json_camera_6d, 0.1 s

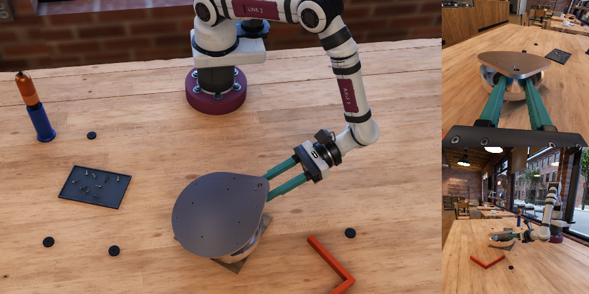R 93 90 1044, -87 50 -2, -42 -70 58, 31. Camera 954, 0 -64 -77
{"arm": {"position": [0.093, 0.090, 1.044], "rotation": [-0.272, -0.511, -0.815, -0.418, -0.700, 0.579], "gripper": 0.031}}

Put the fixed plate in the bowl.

{"arm": {"position": [0.096, 0.093, 1.049], "rotation": [-0.263, -0.517, -0.815, -0.418, -0.700, 0.579], "gripper": 0.000}}
